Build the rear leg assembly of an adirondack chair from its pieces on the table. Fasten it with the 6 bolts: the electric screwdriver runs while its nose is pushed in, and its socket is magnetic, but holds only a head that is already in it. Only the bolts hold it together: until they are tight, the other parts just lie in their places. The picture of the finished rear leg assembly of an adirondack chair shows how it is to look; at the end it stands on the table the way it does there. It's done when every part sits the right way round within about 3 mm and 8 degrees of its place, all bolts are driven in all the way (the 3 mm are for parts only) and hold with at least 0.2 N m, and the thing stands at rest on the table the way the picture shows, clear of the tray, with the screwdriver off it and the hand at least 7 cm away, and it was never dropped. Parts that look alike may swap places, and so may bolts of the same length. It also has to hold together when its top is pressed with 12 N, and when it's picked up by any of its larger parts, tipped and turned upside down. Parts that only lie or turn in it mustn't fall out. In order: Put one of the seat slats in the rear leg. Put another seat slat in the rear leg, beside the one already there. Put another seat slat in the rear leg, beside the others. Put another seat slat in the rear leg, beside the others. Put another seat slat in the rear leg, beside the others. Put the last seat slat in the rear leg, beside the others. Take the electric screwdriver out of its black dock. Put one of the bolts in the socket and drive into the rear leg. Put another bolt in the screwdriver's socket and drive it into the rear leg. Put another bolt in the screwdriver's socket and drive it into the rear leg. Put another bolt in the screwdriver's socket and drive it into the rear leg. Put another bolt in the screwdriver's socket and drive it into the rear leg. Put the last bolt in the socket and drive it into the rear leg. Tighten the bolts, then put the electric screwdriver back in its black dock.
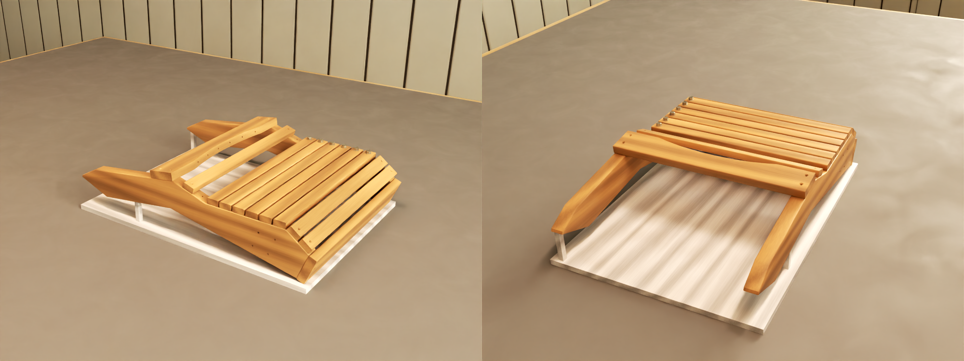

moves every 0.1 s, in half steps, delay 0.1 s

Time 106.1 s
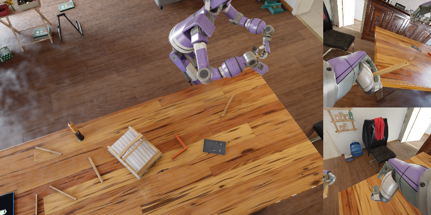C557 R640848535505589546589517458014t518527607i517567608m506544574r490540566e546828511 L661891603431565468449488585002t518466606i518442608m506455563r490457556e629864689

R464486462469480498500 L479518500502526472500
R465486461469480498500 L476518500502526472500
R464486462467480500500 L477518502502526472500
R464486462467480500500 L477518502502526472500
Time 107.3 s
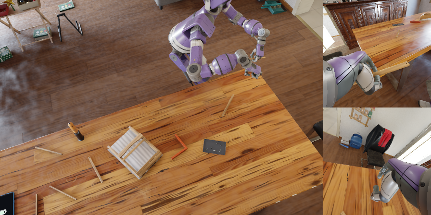C557 R624842517500600500599500483014t518527607i517567608m506544574r490540566e530816508 L653900604459591493483500598002t518466606i518442608m506455563r490457556e628864691

hold
B495498493
B486494478
B474489459
R492498500 B464485444
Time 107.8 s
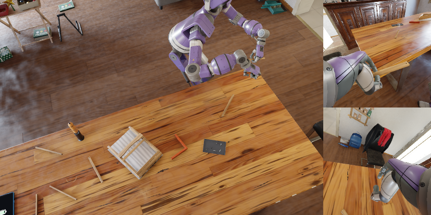C557 R617842514500600500598501479014t518527607i517567608m506544574r490540566e517816510 L649900600458590494486500599002t518466606i518442608m506455563r490457556e625864687

B458483435
B456483432
B458484435
B465486446
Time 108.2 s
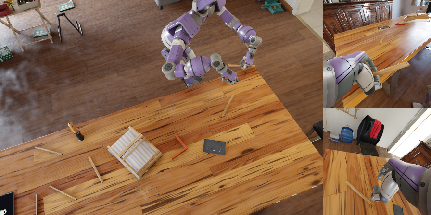C557 R574842505500600501592500461014t518527607i517567608m506544574r490540566e475816519 L621900584458591502505500600002t518466606i518442608m506455563r490457556e615864673

B477490464
B489495481
B499498492
Li501506496 B505496493
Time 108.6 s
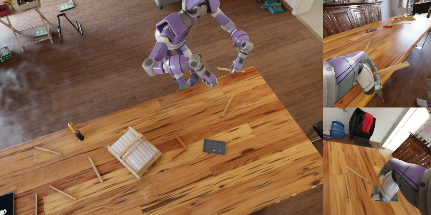C557 R552842504501600500588500453014t518527607i517567608m506544574r490540566e460816525 L606899578459591506514500599002t518466606i518442608m506455563r490457556e610864668

L501502499 B507491486
B509485478
Li501507497 B511480471
Lt500495497i502508496 B513475465
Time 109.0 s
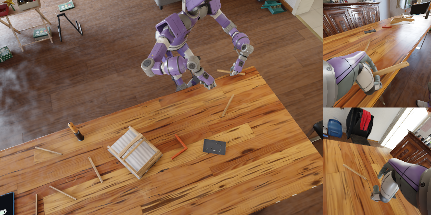C557 R546842497500600500586500449014t518527607i517567608m506544574r490540566e453816522 L603900568459591508518500598002t518466606i518442607m506455563r490457556e611864656

Lt500494497 B515472460
B517469453
Lt500495498i501507496 B519466448
B520464446
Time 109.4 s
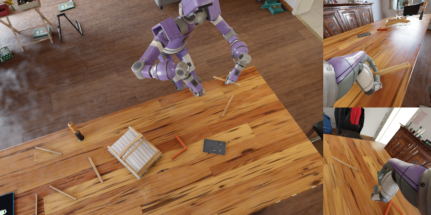C557 R528842483500600500580500440014t518527607i517567608m506544574r490540566e440816518 L593900549460591512529500596002t518466606i519442608m506455563r490457556e609864638

B521462444
B522459441
B523458439
B523458438
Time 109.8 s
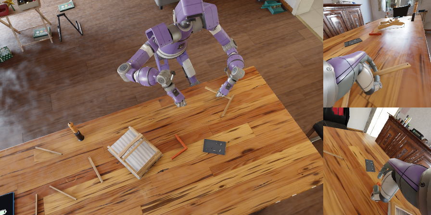C557 R498842466500600500570500428014t518527607i517567608m506544574r490540566e417816515 L572900521462591518543500590002t517466606i519442608m506455563r490457556e603864606

B523459439
B522459440
Li500506497 B521462444
B520463446
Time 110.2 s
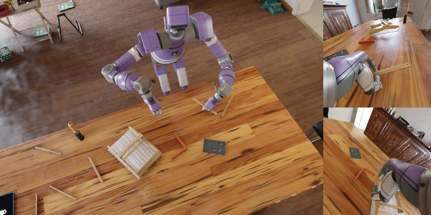C557 R463842453500600500556500417014t518527607i517567608m506544574r490540566e391816515 L545900494466591525558500581002t517466606i519442608m506455563r490457556e590864573

Lt501496498 B519466449
B518468453
B516473459
Lt500496498 B513477465
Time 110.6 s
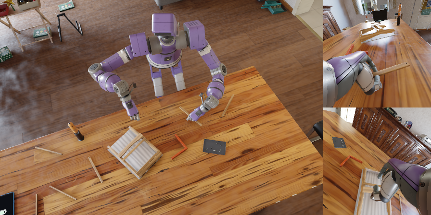C557 R428842447501600500542500409014t518527607i517567608m506544574r490540566e365816520 L516900474470591530571500571002t518466606i518442608m506455563r490457556e571864542

B511481471
B509485478
B506490484
B503494491
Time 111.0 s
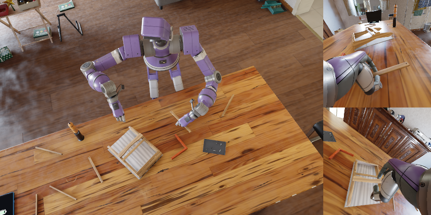C557 R411842446501600500535500406014t518527607i517567608m506544574r490540566e356816524 L501900466473591532576500565002t518466606i518442608m506455563r490457556e563864531

hold
hold
hold
hold
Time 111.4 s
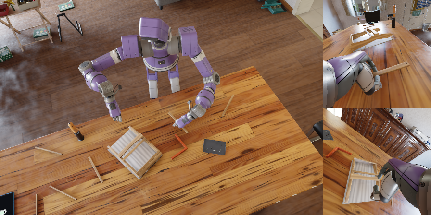C557 R409842446500600500534500406014t518527607i517567608m506544574r490540566e355816524 L499900465473591532577500564002t518466606i518442608m506455563r490457556e562864530

hold
hold
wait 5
L503516500
L506542500
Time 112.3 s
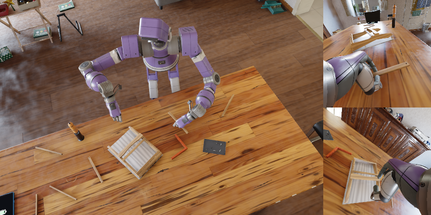C557 R409842446500600500534500406014t518527607i517567608m506544574r490540566e355816524 L499900465473591532577500564002t518466606i518442608m506455563r490457556e562864530

L504550502
L503530500
hold
hold
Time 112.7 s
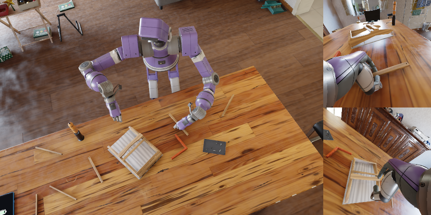C557 R409842446500600500534500406014t518527607i517567608m506544574r490540566e355816524 L500907465473591532577500564002t518466606i518442608m506455563r490457556e561865531

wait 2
L500502500
L500504500
L500508500
L500510500
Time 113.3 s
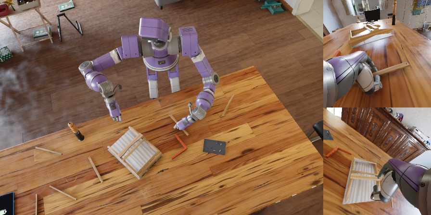C557 R409842446500600500534500406014t518527607i517567608m506544574r490540566e355816524 L500908465473591532577500564002t518466606i518442608m506455563r490457556e561865531

L500512500
L500512500
L500500500
Lt500495498
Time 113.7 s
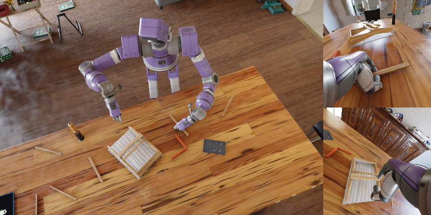C557 R409842446500600500534500406014t518527607i517567608m506544574r490540566e355816524 L500909465473591532577500564002t518466606i518442608m506455563r490457556e560866532

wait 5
Lt500497499i501504498
Lt500499500i500501500
Lt500501500i500499500
Lt500502500i500499500
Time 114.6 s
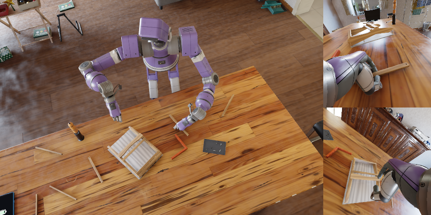C557 R409842446500600500534500406014t518527607i517567608m506544574r490540566e355816524 L500909465473591532577500564003t518466606i518442608m506455563r490457556e560866532

Lt500503501i500498500
Lt500503501i500498500
Lt500504500i499496500
Lt500505500
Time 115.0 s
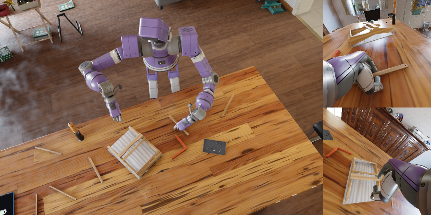C557 R409842446500600500534500406014t518527607i517567608m506544574r490540566e355816524 L500909465473591532577500564007t518469607i518439608m506455563r490457556e560866532

hold
Lt500503500i500499500
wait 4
Lt499499500
hold
hold
hold
Lt500499500
hold
L500496500
L500488500
